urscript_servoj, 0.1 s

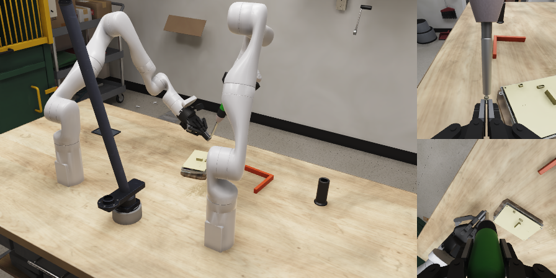R joints 16 28 -1 82 -23 66 -54, 533 -78 265, 0 38 -93, -72 -64 -26, 36. L joints -6 55 -20 100 -66 43 141, 532 18 87, -1 -82 -57, -100 0 1, 2. Camera -912 -861 917, 77 46 -45, 52 -85 2
servoj([0.2736, 0.4862, -0.0095, 1.4330, -0.3991, 1.1451, -0.9353]) # right
rq_move(149) # right
servoj([-0.0981, 0.9548, -0.3428, 1.7423, -1.1504, 0.7570, 2.4625]) # left
rq_move(249) # left

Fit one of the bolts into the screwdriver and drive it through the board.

servoj([0.2757, 0.4893, -0.0110, 1.4386, -0.4014, 1.1347, -0.9337]) # right
rq_move(178) # right
servoj([-0.0981, 0.9527, -0.3427, 1.7424, -1.1495, 0.7581, 2.4603]) # left
rq_move(255) # left
